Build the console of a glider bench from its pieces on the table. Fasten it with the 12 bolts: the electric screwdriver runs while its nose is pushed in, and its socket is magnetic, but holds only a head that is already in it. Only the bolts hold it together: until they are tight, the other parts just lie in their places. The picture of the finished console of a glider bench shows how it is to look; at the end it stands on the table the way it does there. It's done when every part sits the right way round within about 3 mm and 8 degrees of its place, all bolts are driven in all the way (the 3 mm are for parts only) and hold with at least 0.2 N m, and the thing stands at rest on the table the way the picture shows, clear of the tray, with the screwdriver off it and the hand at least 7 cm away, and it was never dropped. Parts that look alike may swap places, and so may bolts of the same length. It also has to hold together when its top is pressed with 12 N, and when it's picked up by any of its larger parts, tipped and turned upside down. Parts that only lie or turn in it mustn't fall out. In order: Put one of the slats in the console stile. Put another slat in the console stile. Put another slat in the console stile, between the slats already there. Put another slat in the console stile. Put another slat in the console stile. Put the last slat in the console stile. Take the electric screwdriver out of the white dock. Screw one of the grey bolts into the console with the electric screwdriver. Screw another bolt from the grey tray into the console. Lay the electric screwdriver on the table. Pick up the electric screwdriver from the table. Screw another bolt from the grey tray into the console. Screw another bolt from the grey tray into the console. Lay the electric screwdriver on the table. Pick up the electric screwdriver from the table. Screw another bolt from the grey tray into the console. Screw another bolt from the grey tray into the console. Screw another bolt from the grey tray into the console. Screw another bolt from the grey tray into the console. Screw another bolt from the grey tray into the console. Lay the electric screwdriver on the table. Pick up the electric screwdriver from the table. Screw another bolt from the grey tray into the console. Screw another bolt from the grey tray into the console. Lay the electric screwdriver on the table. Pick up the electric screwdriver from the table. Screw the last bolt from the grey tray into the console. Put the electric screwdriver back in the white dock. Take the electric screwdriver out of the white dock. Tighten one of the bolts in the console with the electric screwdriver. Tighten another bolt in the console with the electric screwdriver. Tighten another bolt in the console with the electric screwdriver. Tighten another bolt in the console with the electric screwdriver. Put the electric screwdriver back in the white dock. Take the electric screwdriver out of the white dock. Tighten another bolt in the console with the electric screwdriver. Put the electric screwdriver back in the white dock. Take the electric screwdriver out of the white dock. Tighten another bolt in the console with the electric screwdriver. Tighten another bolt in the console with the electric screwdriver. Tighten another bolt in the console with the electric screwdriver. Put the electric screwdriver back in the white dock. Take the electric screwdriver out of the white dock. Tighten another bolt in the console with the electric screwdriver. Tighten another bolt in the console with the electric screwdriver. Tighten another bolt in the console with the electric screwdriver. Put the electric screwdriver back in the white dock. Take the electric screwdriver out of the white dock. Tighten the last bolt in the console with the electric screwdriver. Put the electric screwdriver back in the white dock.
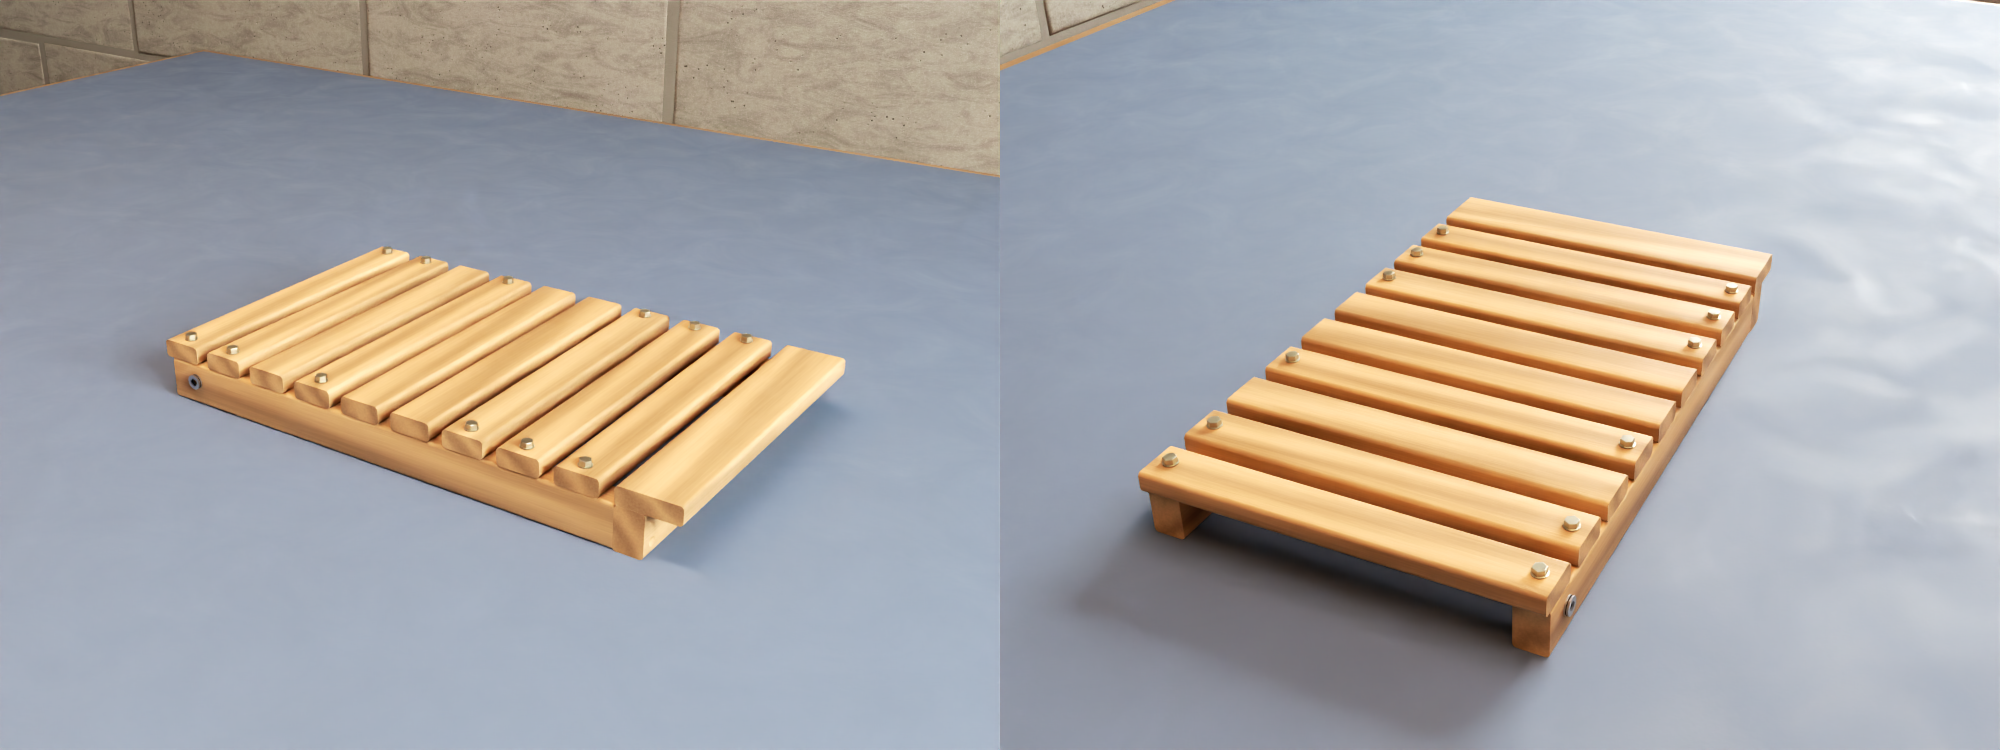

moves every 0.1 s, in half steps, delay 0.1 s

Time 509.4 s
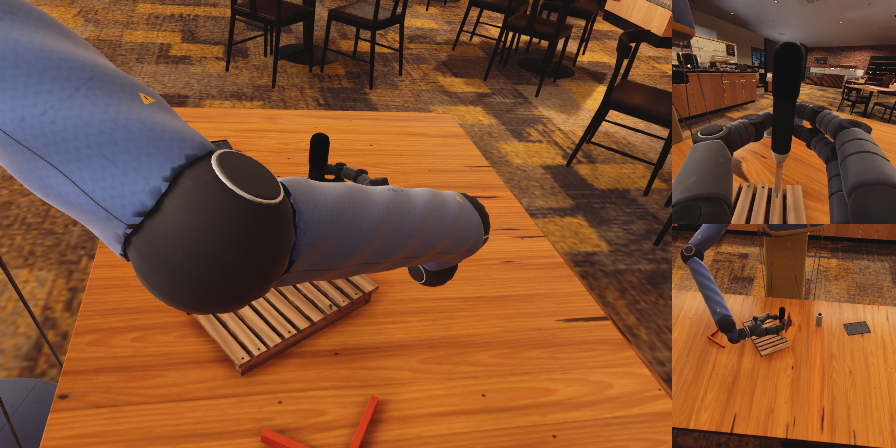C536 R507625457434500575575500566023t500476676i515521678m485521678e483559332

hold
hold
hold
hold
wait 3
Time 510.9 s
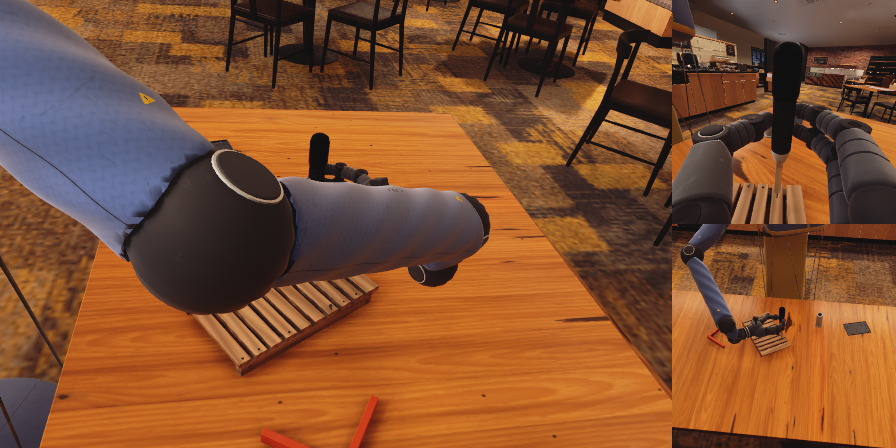C536 R507625457434500575575500566023t500476676i515521678m485521678e483559332

hold
hold
hold
hold
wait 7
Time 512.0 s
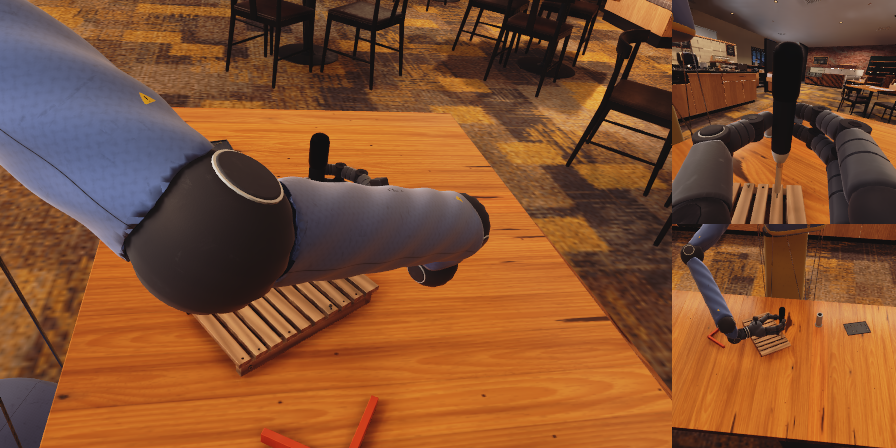C536 R507625457434500575575500566023t500476676i515521678m485521678e483559332

hold
hold
hold
hold
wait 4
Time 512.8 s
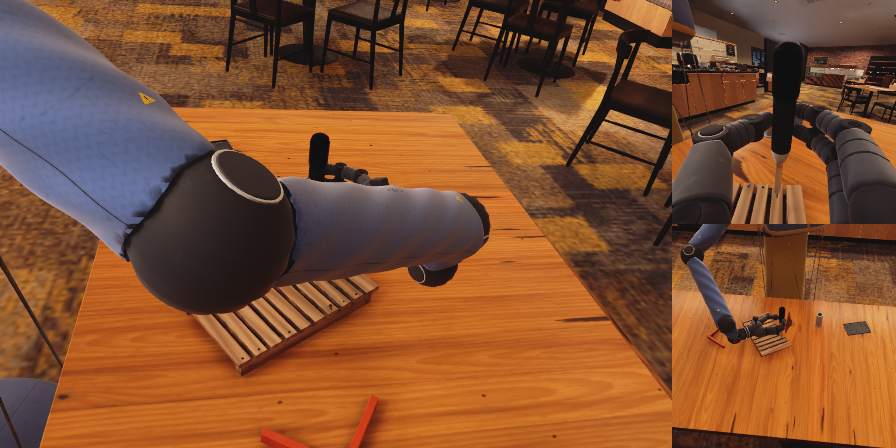C536 R507625457434500575575500566023t500476676i515521678m485521678e483559332

hold
hold
hold
hold
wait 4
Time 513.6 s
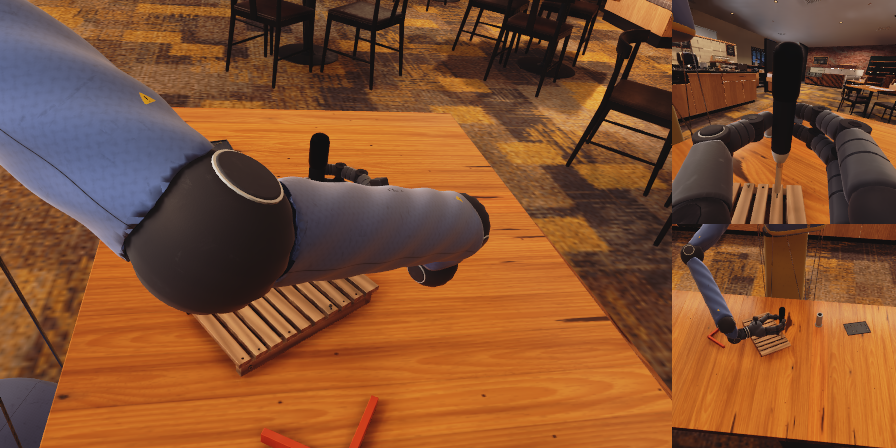C536 R507625457434500575575500566023t500476676i515521678m485521678e483559332

hold
R487496501
R473498503
R460500502
R455500502
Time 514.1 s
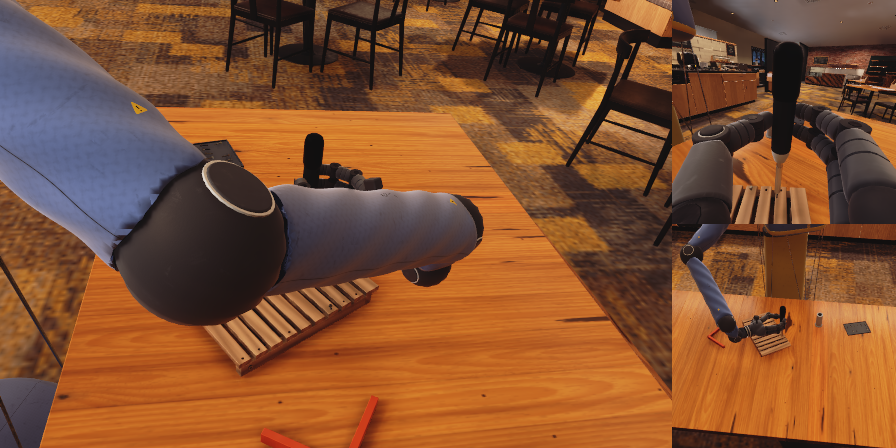C536 R502626457434500575575500566023t500476676i515521678m485521678e480561328

R460504502
R471508504
R486508502
hold
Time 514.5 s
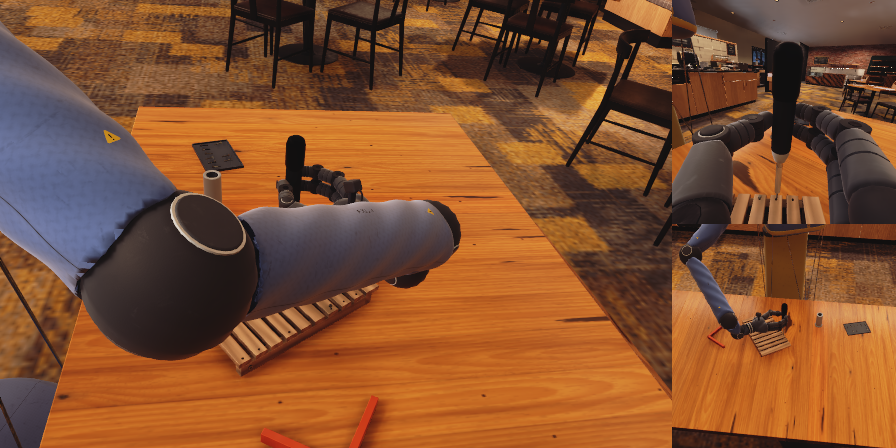C536 R496628457434500575575500566023t500476676i515521678m485521678e477564326

R496496502
hold
hold
hold
hold
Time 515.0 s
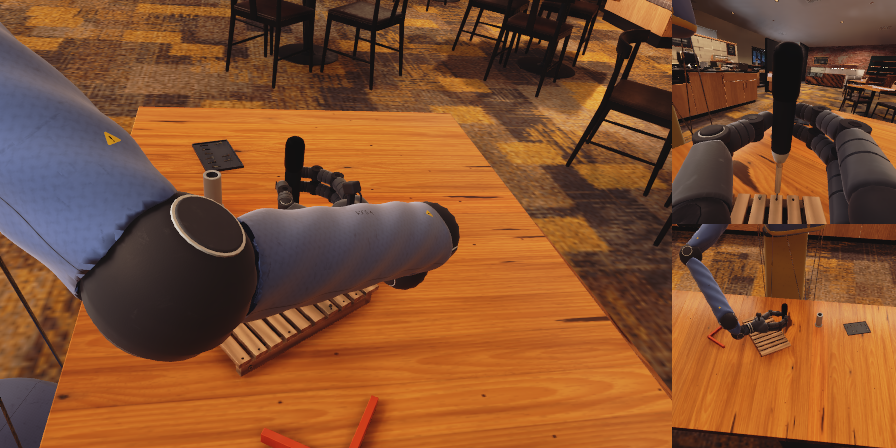C536 R496628457434500575575500566023t500476676i515521678m485521678e476565325

R496500500
R497502499
R498502501
R496502502
hold
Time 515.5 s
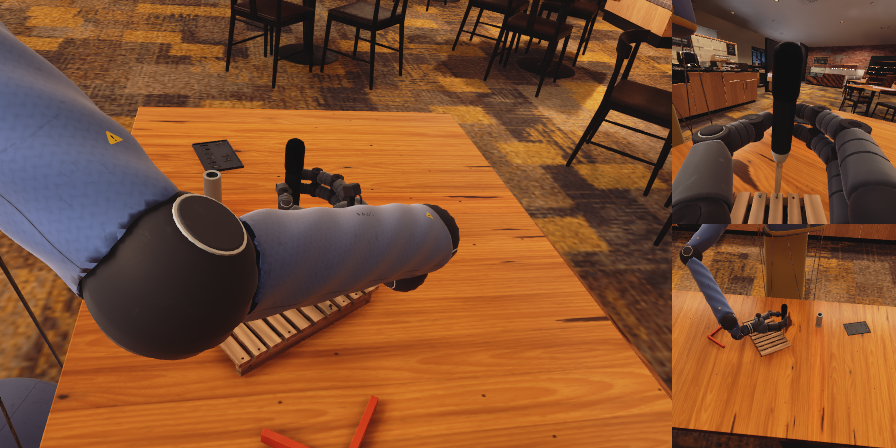C536 R496629457434499575575500566023t500476676i515521678m485521678e477565326

hold
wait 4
R496498502
R496502502
R496506500
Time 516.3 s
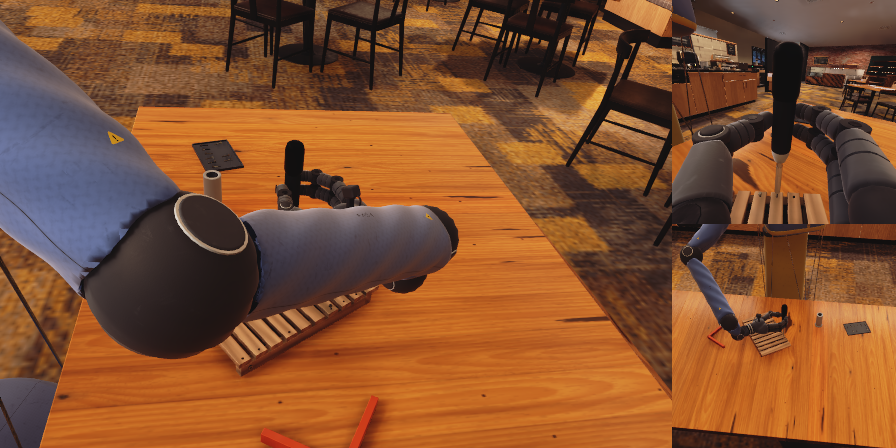C536 R496630457434500575575500566023t500476676i515521678m485521678e477565327

R496506500
R496502502
R496498502
Rm500483494
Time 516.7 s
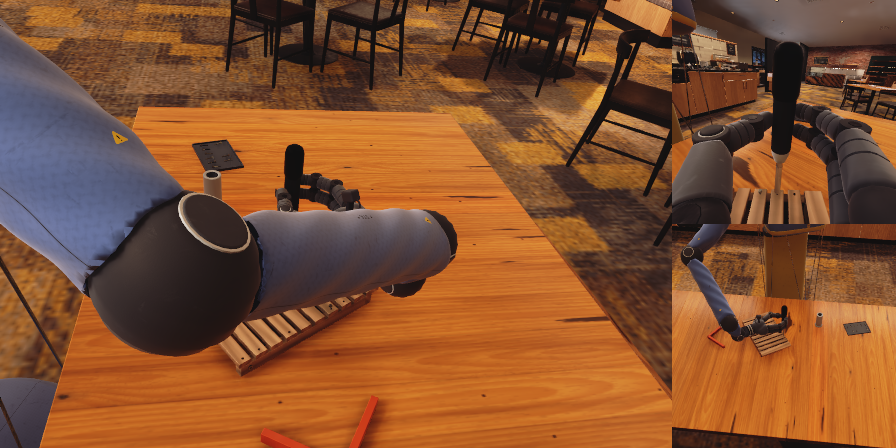C536 R496632457434499575575500566023t500476676i515521678m485521678e477566327

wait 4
R501496502
R506496504
hold
hold
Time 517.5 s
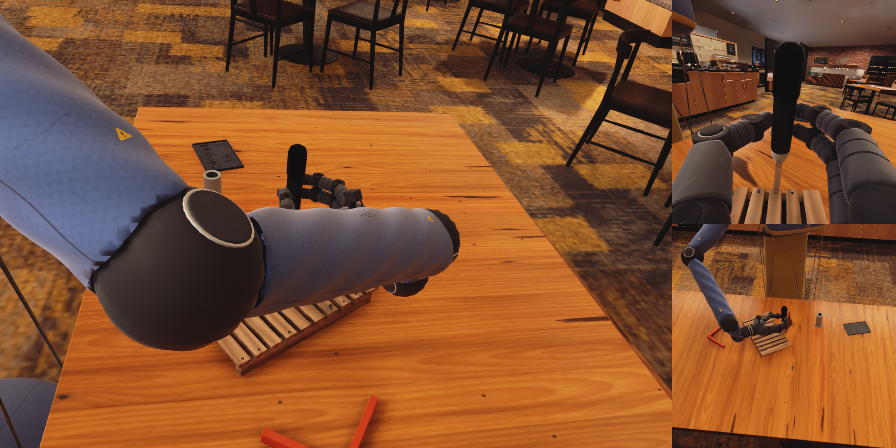C536 R497632457434499575575500566023t500476676i515521678m485521678e478565329

R490496496
R483496490
R485496491
Rm500482493
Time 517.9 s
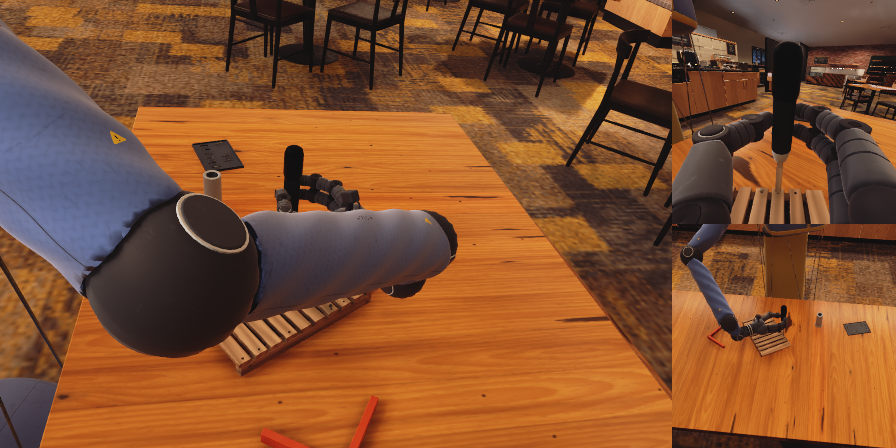C536 R496632456434500575575500566023t500476676i515521678m485521678e477565327

R501496508
R508496514
R507496512
hold
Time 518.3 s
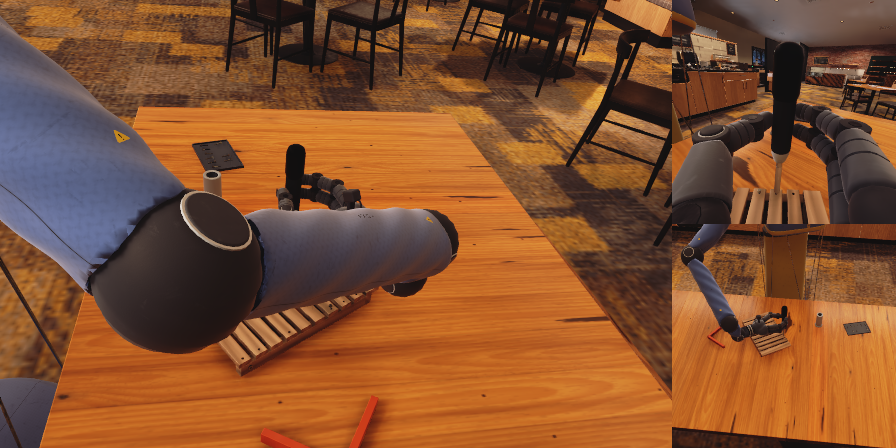C536 R497632458434499575575500566023t500476676i515522678m485521678e477566328

R491496495
R482496488
R483494492
hold
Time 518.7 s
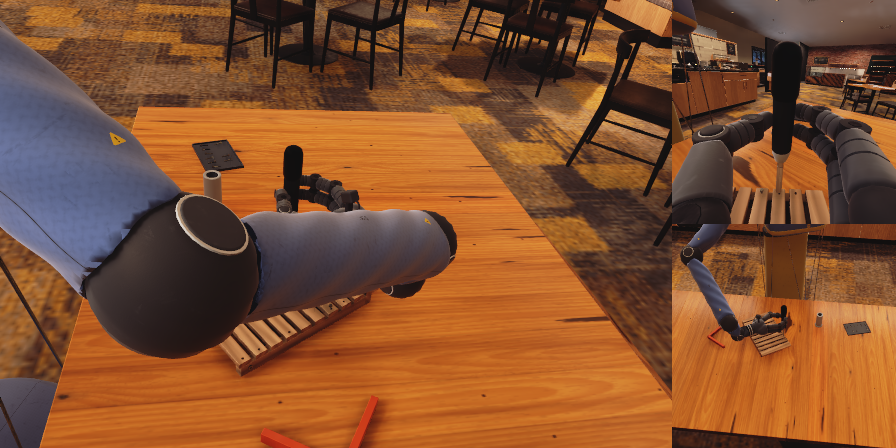C536 R495632456434500575575500566023t500476676i515521677m485521678e476566326

R501498506
R510498513
R507496512
Rm500483494
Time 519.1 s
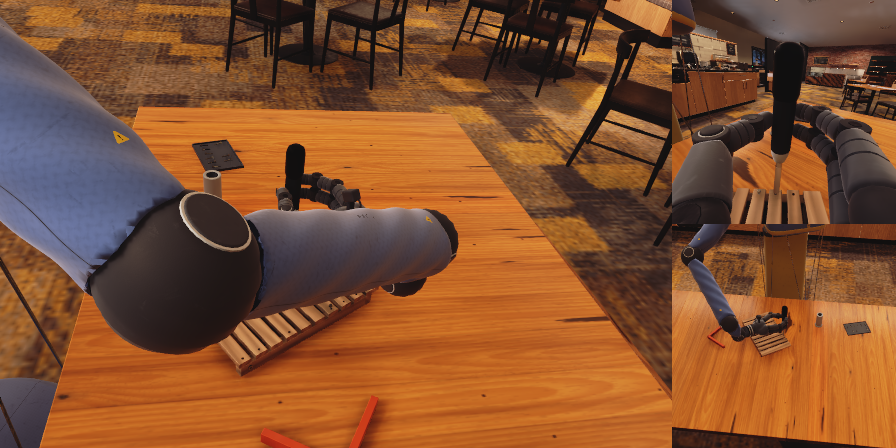C536 R497632458434499575575500566023t500476676i515522678m485521678e478566329

R491494495
R483494490
R483496492
hold
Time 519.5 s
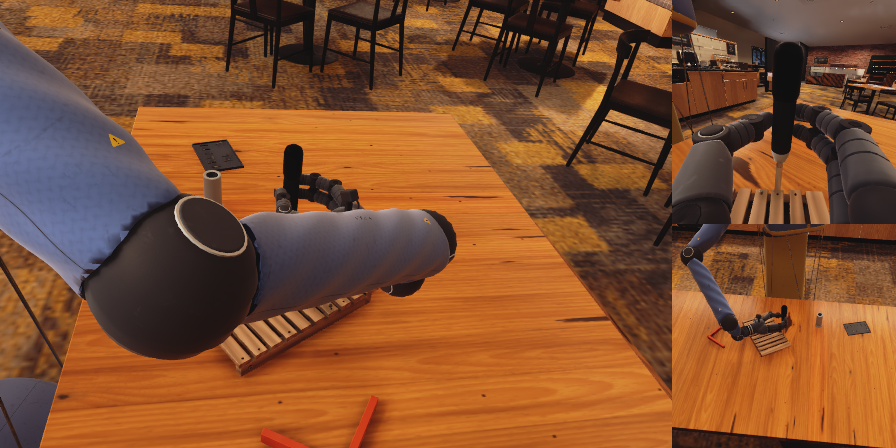C536 R495632456434500575575500566023t500476676i515522678m485521678e476566326

R501496502
R506496504
R504496505
hold
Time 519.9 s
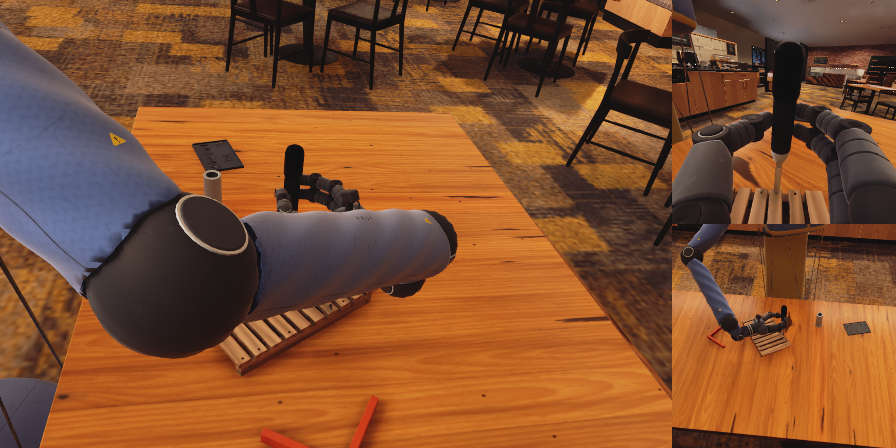C536 R496632457434499575575500566023t500476676i515522678m485521678e477566327

hold
hold
Re487550531
hold
hold
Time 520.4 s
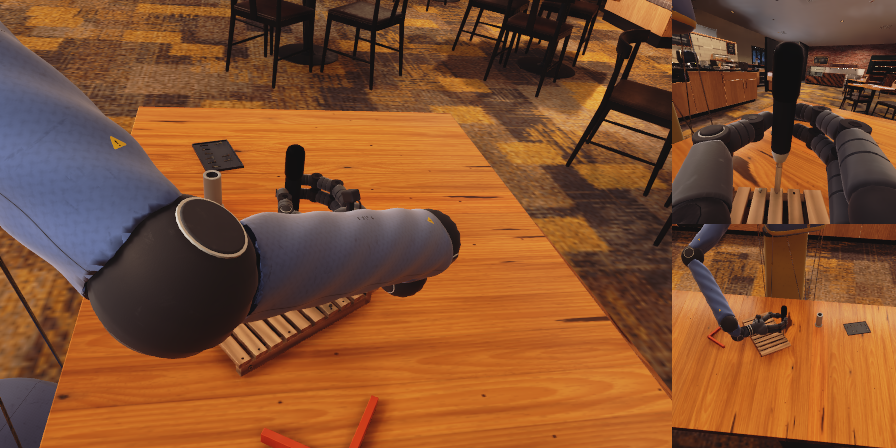C536 R497632457434500575575500566023t500476676i515521678m485521678e474573330

hold
hold
hold
hold
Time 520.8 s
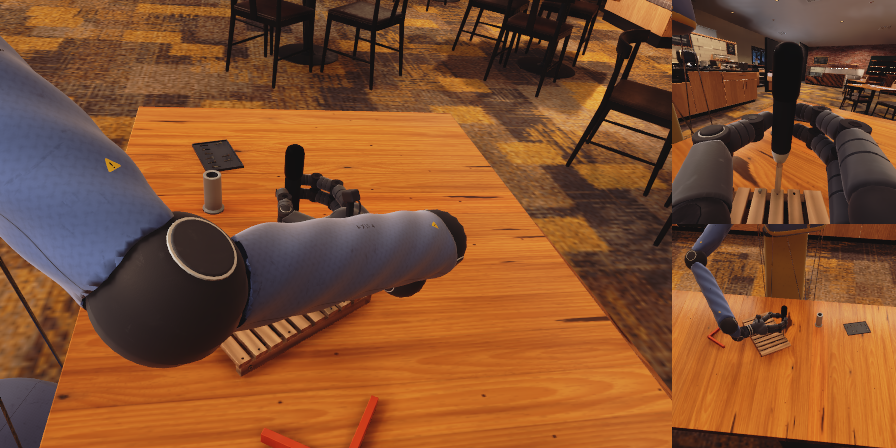C536 R496632457434500575575500566023t500476676i515521678m485521678e474573330

hold
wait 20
R499496503
R502496504
R502496504
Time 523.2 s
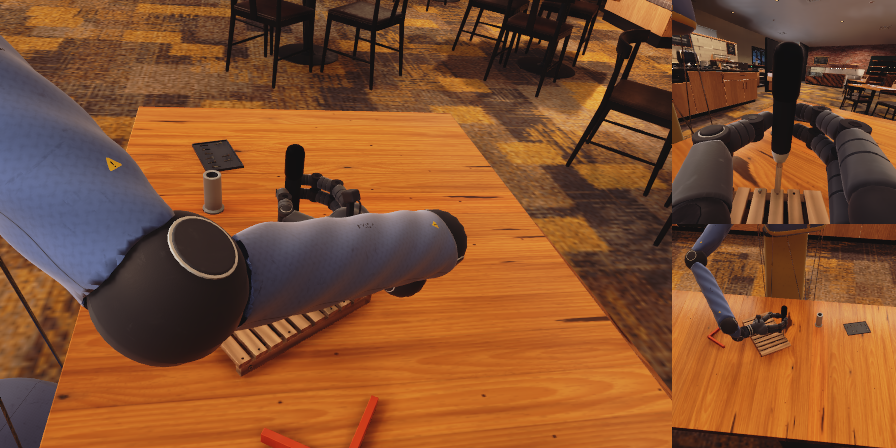C536 R497632457434500575575500566023t500476676i515522678m485521678e475572331

R499496503
R493496499
R483498492
R483496492m500482493
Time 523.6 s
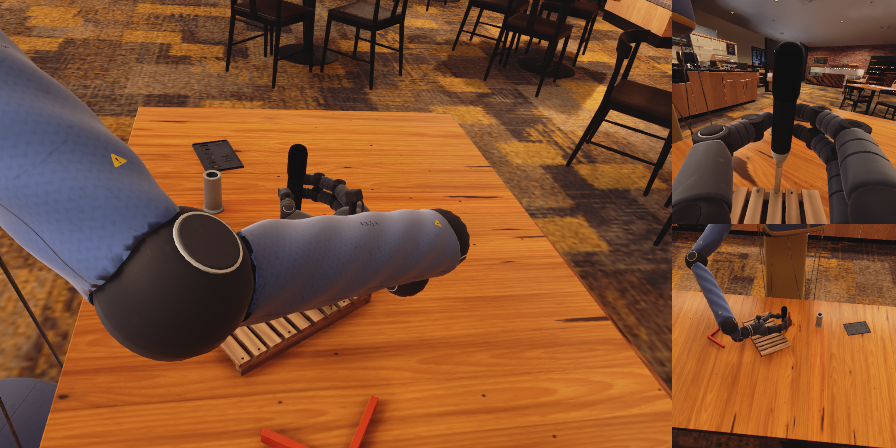C536 R497632457434499575575500566023t500476676i515521677m485521678e475572331

R490496496
R500496504
R507498512
R507496512
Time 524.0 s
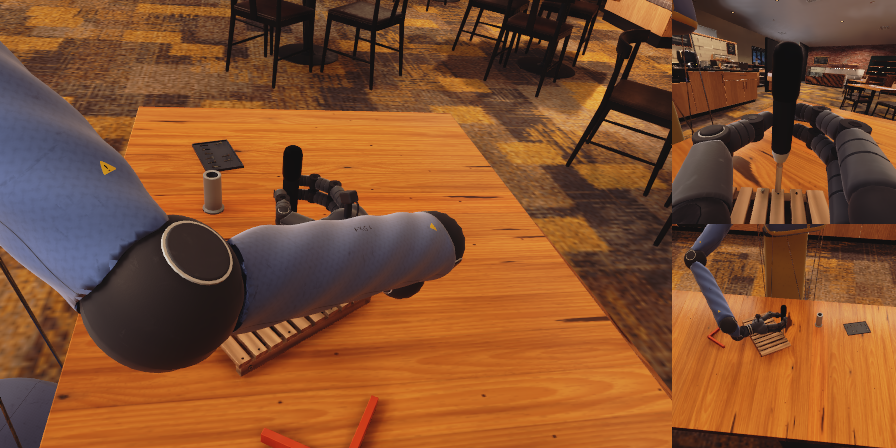C536 R496632456434500575575500566023t500476676i515521677m485521678e474573330

R501496506
R491496499
R483496492
R483496490
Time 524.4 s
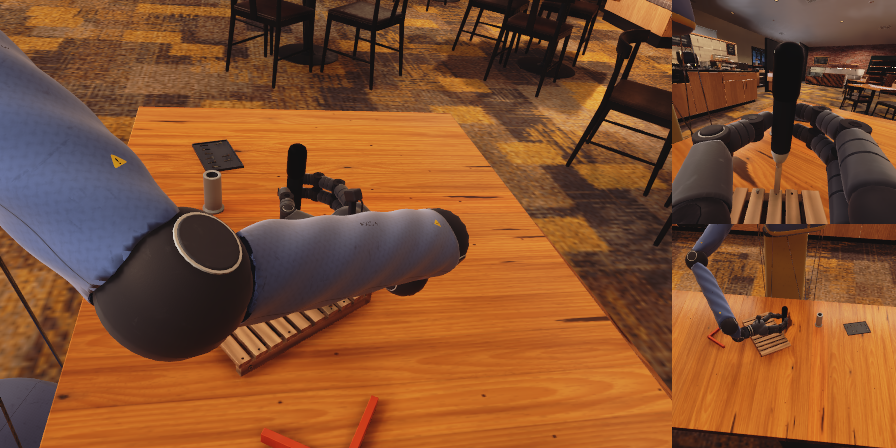C536 R497632457434499575575500566023t500476676i515522677m485521678e475573331

hold
R500496504
R507496512
R507496512
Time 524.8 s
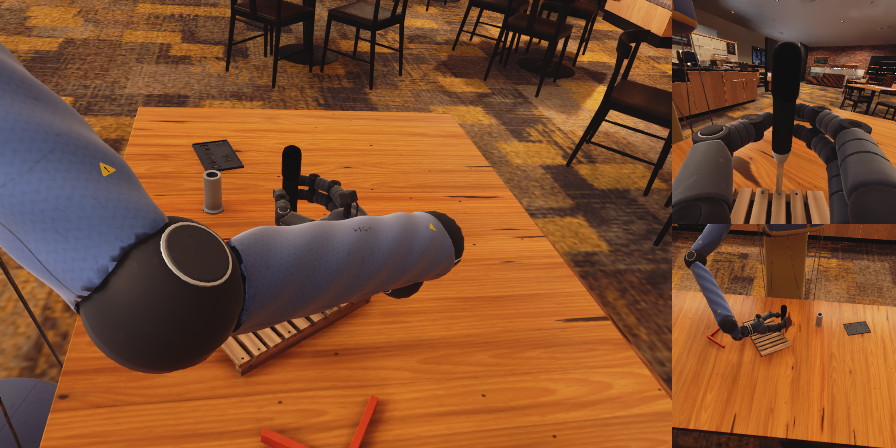C536 R496632457434500575575499566023t500476676i515521677m485521678e475573331

hold
R491496499
R483496492
R483496492
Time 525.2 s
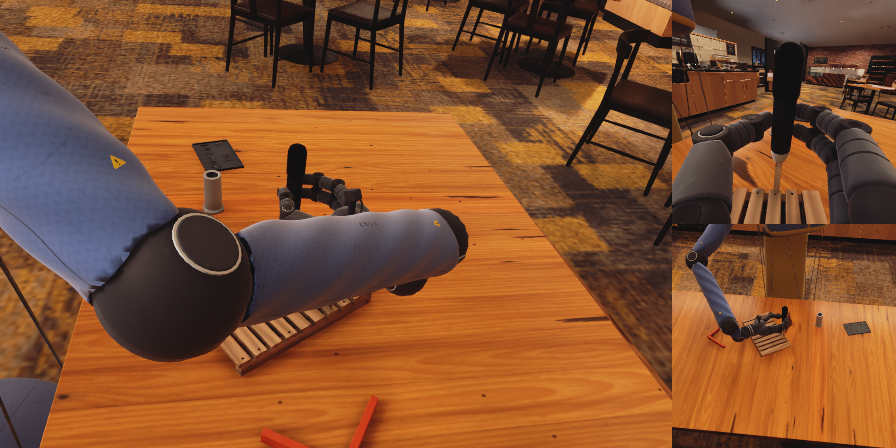C536 R496632457434500575575500566023t500476676i515522677m485521678e474573330

R490496496
R496496502
R504498505
R504498505
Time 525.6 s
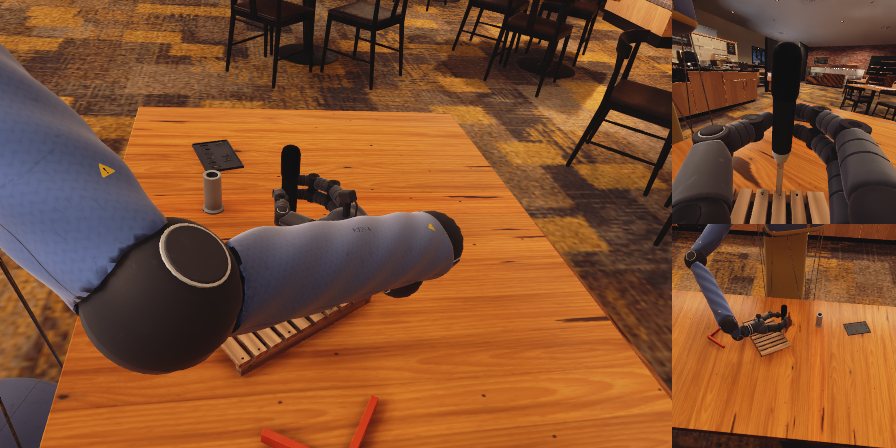C536 R495632457434500575575499566023t500476676i515521677m485521678e474573329

hold
hold
hold
hold
Re489536531
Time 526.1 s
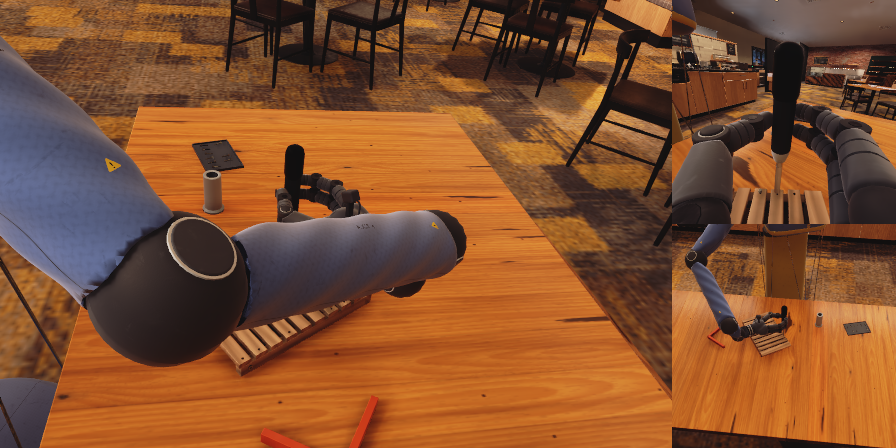C536 R496632457434499575575500566023t500476676i515522677m485521678e474573331

hold
hold
hold
hold
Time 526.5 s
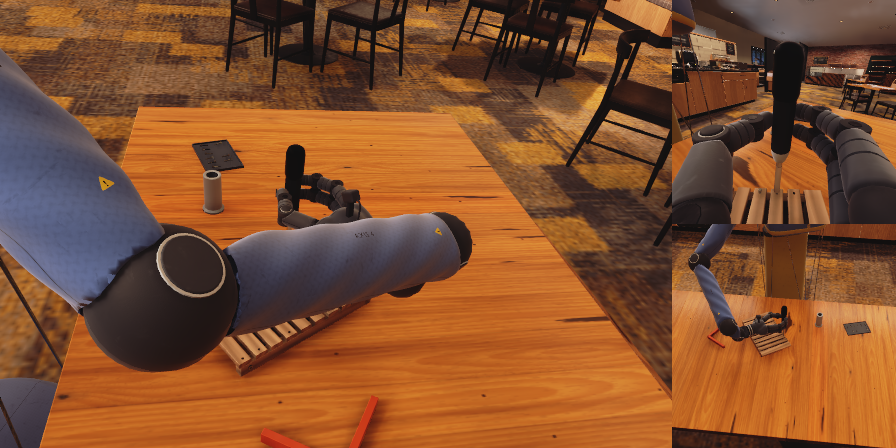C536 R496632457434500575575500566023t500476676i515522677m485521678e472578333

hold
hold
hold
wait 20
R496502500
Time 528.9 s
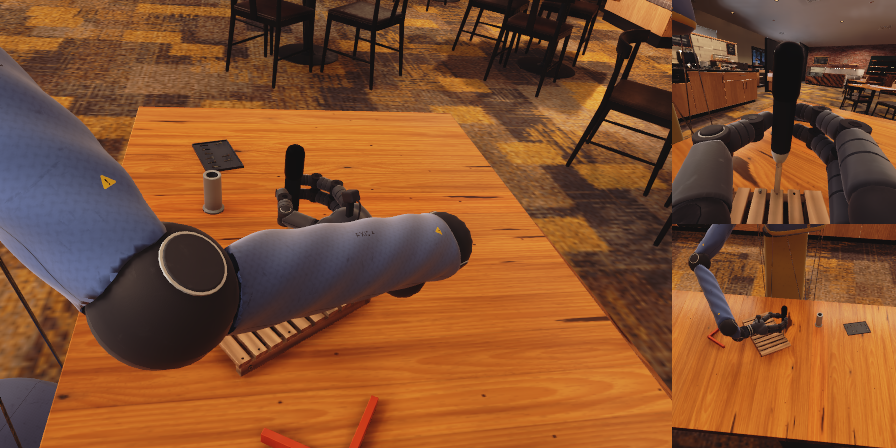C536 R496632457434499575575500566023t500476676i515522677m485521678e472578333

R496508500e513490510
hold
hold
hold
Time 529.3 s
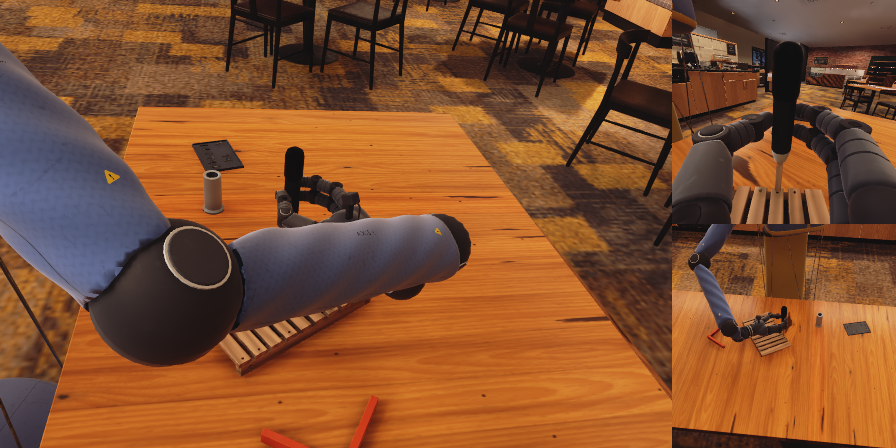C536 R496633457434499575575500566023t500476676i515522678m485521678e473577334

hold
hold
hold
hold
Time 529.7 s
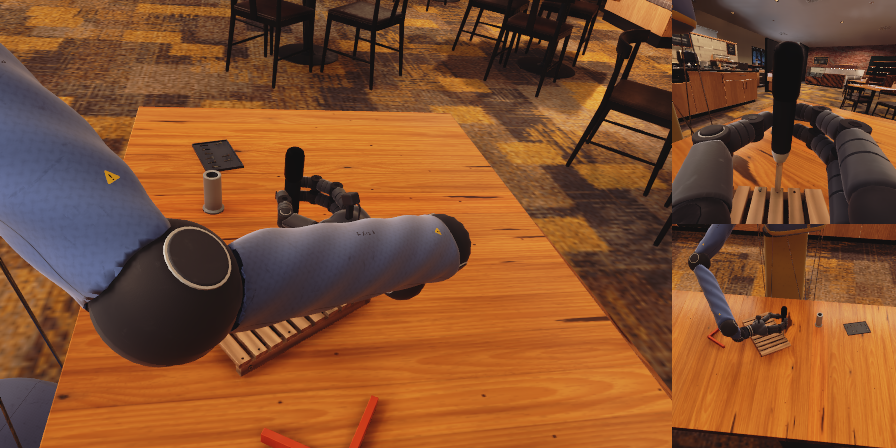C536 R496633457434499575575500566023t500476676i515522678m485521678e473577334

hold
hold
hold
hold
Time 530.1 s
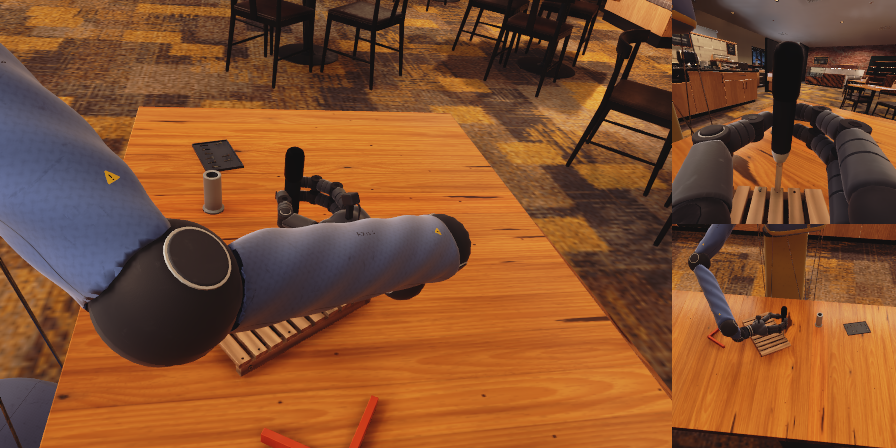C536 R496633457434499575575500566023t500476676i515522678m485521678e473577334

hold
hold
hold
hold
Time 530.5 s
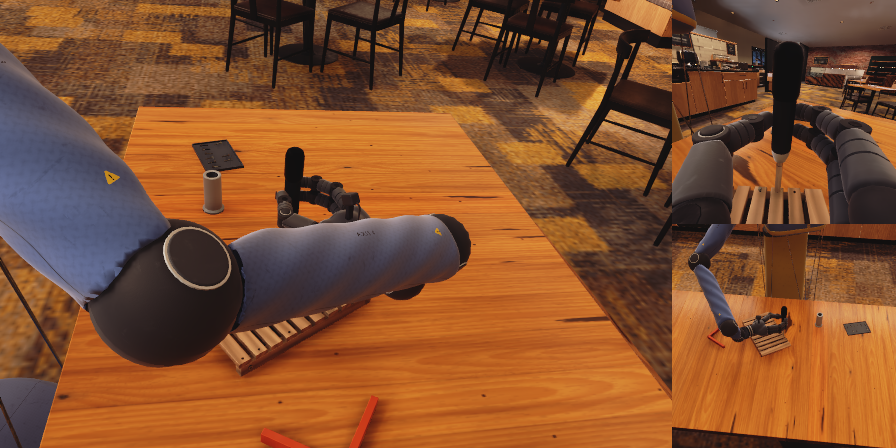C536 R496633457434499575575500566023t500476676i515522678m485521678e473577334

hold
hold
hold
hold
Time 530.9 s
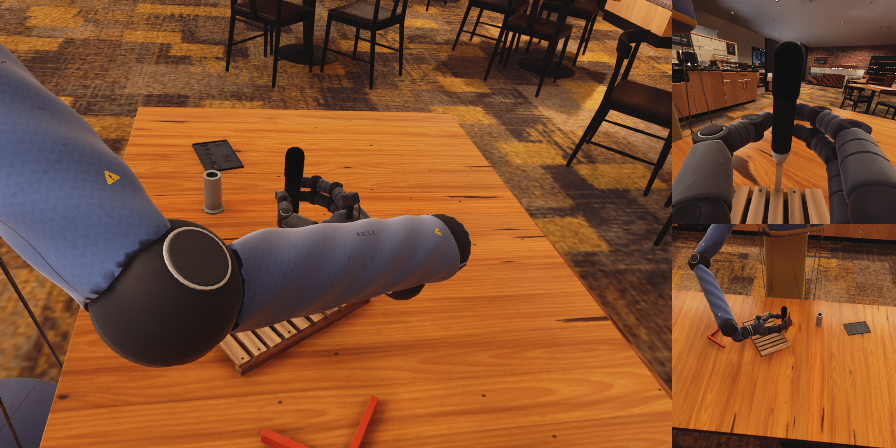C536 R496633457434499575575500566023t500476676i515522678m485521678e473577334

hold
hold
R493498503497500497500
R487494510492500492500
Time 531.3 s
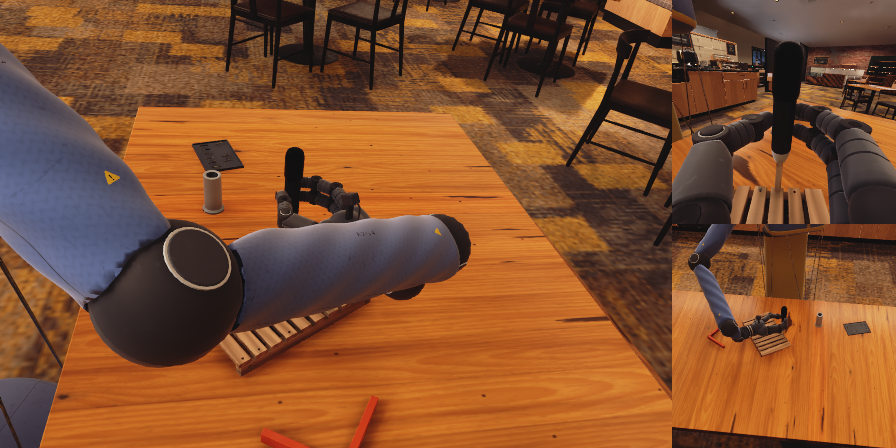C536 R496633457434500575575500566023t500476676i515522678m485521678e473577334

R483492516487500490500e499488477
R480494519484500487500
R480494519482500484500
R478496520482500484500
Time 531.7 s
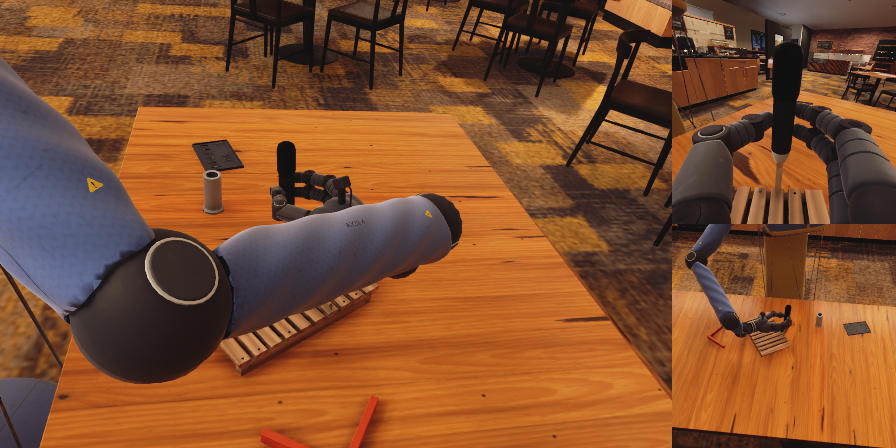C536 R493633461434512574575500567023t500476676i515522678m485521678e471576329

R480496519482502484500
R480498519483502486500
R478500520483500486500e506486493
R479500522482500484500
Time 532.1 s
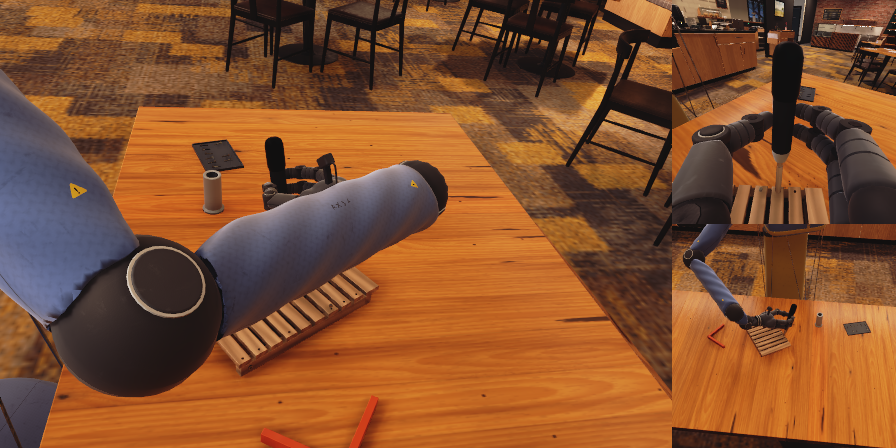C536 R489634465437532571575500566023t500476676i515522677m485521678e471574325

R481496521483500486500
R482488519486500487500
R487482514488500488500
hold
